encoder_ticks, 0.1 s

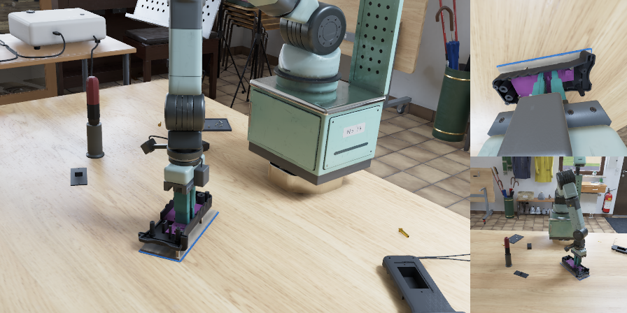R joints 5 54 20 114 -48 21 -68, 414 60 807, -2 1 -100, 85 53 -1, 14. Camera 1019 914 1405, -59 -70 -40, -78 63 6
2103,2667,2279,3344,1498,2285,1277,14

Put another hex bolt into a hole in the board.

2110,2659,2288,3347,1502,2294,1271,14
